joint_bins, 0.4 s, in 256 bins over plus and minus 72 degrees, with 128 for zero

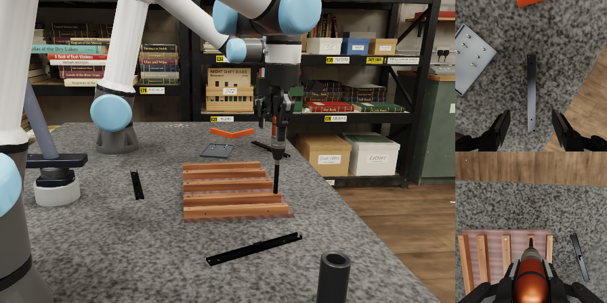R joints 24 15 98 112 90 22, 527 -67 184, 0 -1 -100, 4 -100 1, 34. L joints -9 15 111 125 90 -73, 602 367 105, 0 -1 -100, 90 44 -1, 63. Camera 337 -841 379, 9 95 -30, 100 -9 1

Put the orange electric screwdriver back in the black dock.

128 126 124 122 128 128 74 128 128 128 128 128 128 187
